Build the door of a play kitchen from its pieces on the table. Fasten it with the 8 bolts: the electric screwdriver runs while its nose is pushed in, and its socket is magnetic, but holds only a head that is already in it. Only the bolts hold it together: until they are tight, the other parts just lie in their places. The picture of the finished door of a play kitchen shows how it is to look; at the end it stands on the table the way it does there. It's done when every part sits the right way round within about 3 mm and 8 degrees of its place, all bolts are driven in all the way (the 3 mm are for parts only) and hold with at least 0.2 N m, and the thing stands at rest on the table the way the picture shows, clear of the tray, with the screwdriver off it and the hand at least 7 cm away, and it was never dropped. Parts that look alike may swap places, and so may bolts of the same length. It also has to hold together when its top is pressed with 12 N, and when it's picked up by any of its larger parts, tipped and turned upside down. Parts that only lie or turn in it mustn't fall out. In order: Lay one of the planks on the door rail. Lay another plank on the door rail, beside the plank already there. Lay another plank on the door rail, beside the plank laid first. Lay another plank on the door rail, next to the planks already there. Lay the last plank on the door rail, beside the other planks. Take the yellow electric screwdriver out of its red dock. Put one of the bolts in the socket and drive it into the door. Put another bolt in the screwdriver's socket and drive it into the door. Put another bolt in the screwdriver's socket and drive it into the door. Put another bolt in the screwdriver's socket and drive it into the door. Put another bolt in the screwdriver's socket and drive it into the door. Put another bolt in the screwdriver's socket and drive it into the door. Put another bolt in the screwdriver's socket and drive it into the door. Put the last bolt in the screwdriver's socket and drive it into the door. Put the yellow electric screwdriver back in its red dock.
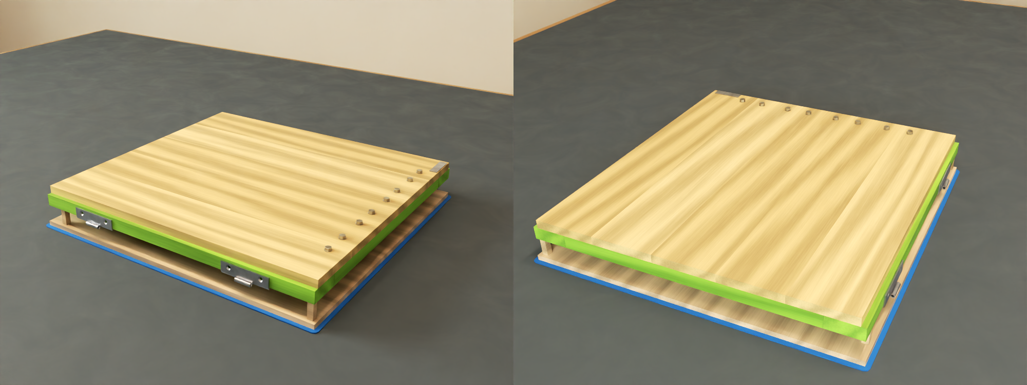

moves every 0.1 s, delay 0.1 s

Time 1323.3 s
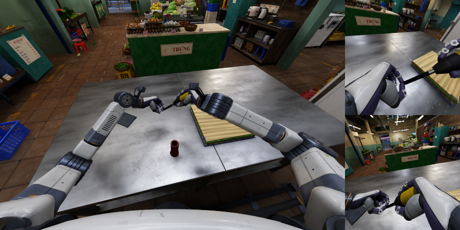C548 R506594356432569526524486596027t515524624i524565625m505566625r490543556l478542551e607591290 L487619363570567477477491403000t517459606i519446608m507456565r490458558l478459553e407613284 E500548

L501499498
L499499495
L499498495
L499498496
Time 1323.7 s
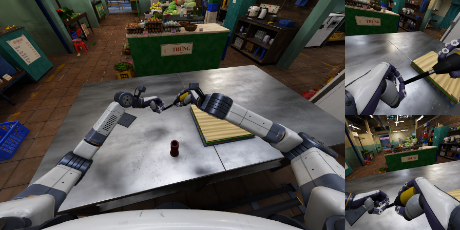C548 R506594356432569526524486596027t515524624i524565625m505566625r490543556l478542551e607591290 L487619363570568477477491403000t517459605i519446608m507456565r490458558l478459553e407613284 E500548

hold
Rm500489496
hold
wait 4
Le505504499
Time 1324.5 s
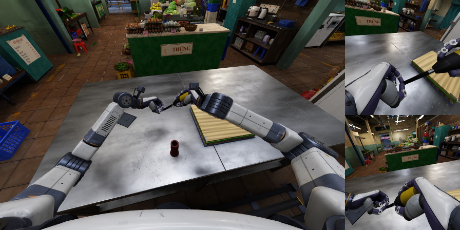C548 R506594356432569525523487596027t515524624i524565625m505566625r490543556l478542551e607591290 L486619362570568477477491403000t517458605i519446608m507456565r490458558l478459553e406613283 E500548

hold
hold
L501499499
hold
Lt503498499
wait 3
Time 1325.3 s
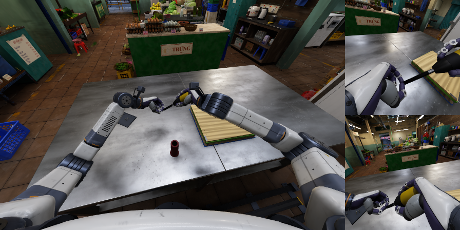C548 R506594356432569525523487596027t515524624i524565625m505566625r490543556l478542551e607591290 L486619362570567477477491403000t517459605i519446608m507456565r490458558l478459553e407614283 E500548

hold
hold
hold
hold
hold
hold
hold
hold
hold
Li501505497
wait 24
Rt504529490
hold
hold
Lt502498500
hold
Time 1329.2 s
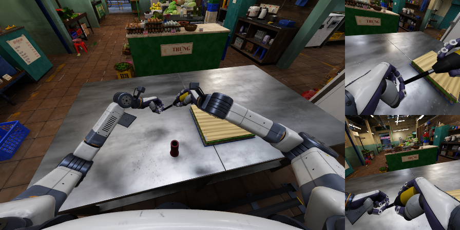C548 R506594356432569525523487596027t515524624i524565625m505566625r490543556l478542551e607591290 L486619362570567477477491403000t517459605i519446608m507456565r490458558l478459553e407614283 E500548

hold
hold
hold
hold
hold
hold
hold
Rt503529490
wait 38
Rm501490497
hold
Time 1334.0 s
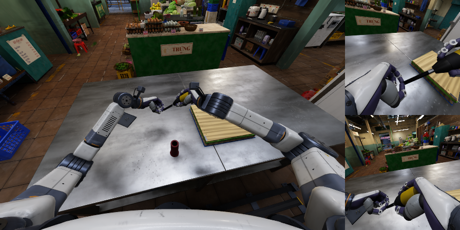C548 R506594356432569525523487596027t515524624i524565625m505566625r490543556l478542551e607591290 L486619362570567477477491403000t517458606i519446608m507456565r490458558l478459553e407614283 E500548

hold
Rm500489496
hold
hold
hold
hold
hold
hold
hold
hold
hold
hold
Ri498487496
Rt504530490
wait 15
Rt505530490
hold
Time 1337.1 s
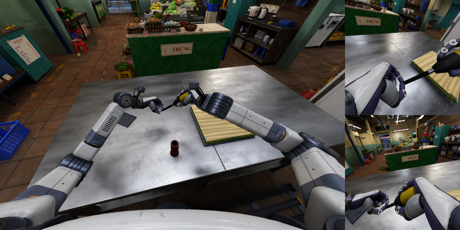C548 R506594356432569526523487596027t515524624i524565625m506566625r490543556l478542551e607591290 L486619362570567477477491403000t517458606i519446608m507456565r490458558l478459553e407614283 E500548

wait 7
Rt504530490
hold
hold
hold
hold
hold
hold
Lt502497499i501506497
L502499501t503494496i502509494
L502499502500501500500t503491495i502511493m500499499r500500499l500500499
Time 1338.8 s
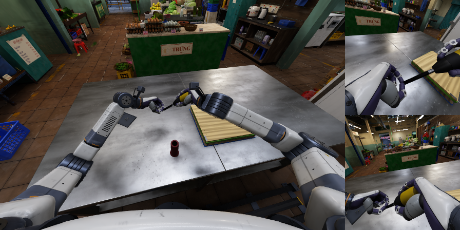C548 R506594356432569526523487596027t516524624i524565625m506566625r490543556l478542551e607591291 L486619362570567477477491403000t517458606i519446608m507456565r490458558l478459553e407614283 E500548

L503497502
Rt503530490 L504496500m500499498r499499499
L504495499500499501500i501511492r499499499
L504495498500499502500
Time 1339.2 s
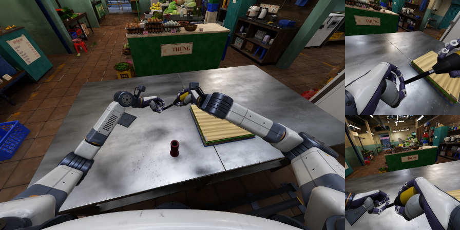C548 R506594356432569526524486596027t515524624i524565625m506566625r490543556l478542551e607591290 L487618363570568476477490403000t518458606i520447608m507455563r490457557l478459552e408614284 E500548

L503496499500499502500l501500499
L503497499500499502500t503492496i502510493
Rt505529490 L503498499500500499500t503493496i502509494
L502498499501502497500t503494497m500500501
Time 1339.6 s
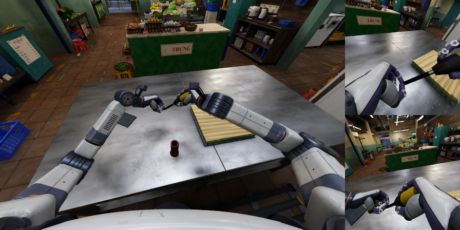C548 R506594356432569526523486596027t515524624i524565625m506566625r490543556l478542551e607591290 L487618363569569477478489403000t517457605i519447608m507455563r489457556l478459551e408613284 E500548

L502498499501502497500t501498499i501505497m500501502r500500501l500500501
Lt501499500i501503499m500501503r500501502l500501502
Lm500501504r500501503l501501503
Lt501498499i501504498r500501503l501501503
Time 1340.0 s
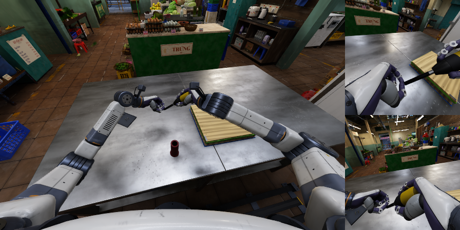C548 R507594356433569526523487596027t515524624i524565625m506566625r490543556l478542551e607591290 L487618363570567476476490403000t517457605i519447608m507456566r490458558l478459553e408614284 E500548

L503498498
hold
Li500504498m500500501
Lr500500501
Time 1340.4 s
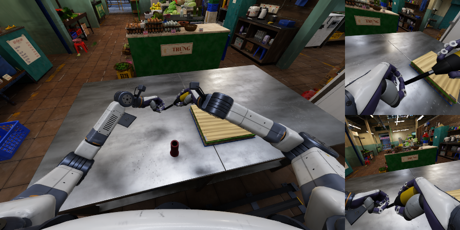C548 R507594356433569526523487596027t515524624i524565625m506566625r490543556l478542551e607591290 L487618363570567476476490403000t517457605i519447608m507456567r490458560l479460555e408614284 E500548

Ll500500501
hold
hold
hold
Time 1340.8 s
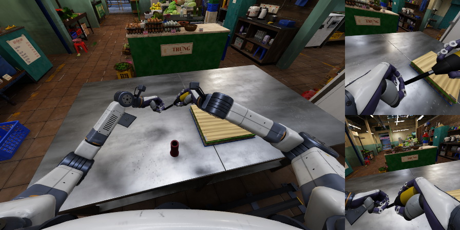C548 R507594356433569526523487596027t515524624i524565625m506566625r490543556l478542551e607591290 L487618363570567476476490403000t517457605i519447608m507456568r490458561l478460556e408614284 E500548

hold
hold
hold
hold
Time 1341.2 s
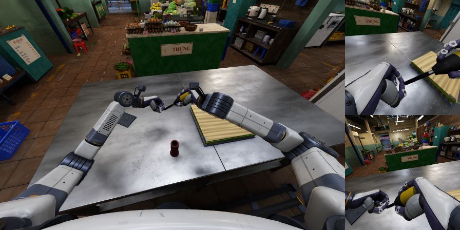C548 R507594356433569526523487596027t516524624i524565625m506566625r490543556l478542551e607591290 L487618363570567476476490403000t517457605i519447608m507456568r490458561l478460556e408614284 E500548

hold
Ri498488496
hold
hold
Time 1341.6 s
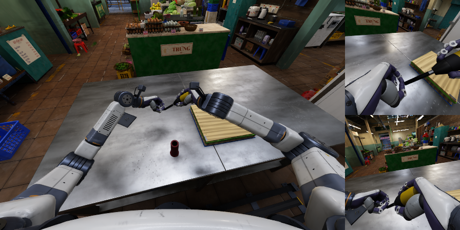C548 R507594356433569526523487596027t516524624i523565625m506566625r490543556l478542551e607591290 L487618363570567476476490403000t517457605i519447608m507456568r490458561l478460556e408614284 E500548

hold
hold
hold
hold
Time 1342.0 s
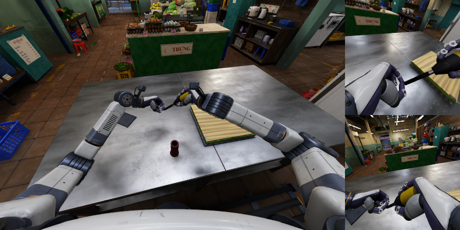C548 R506594356433569526523487596027t516524624i523565625m506566625r490543556l478542551e607591290 L487618363570567476476490403000t517457605i519447608m507456568r490458561l478460556e408614284 E500548

hold
hold
hold
hold
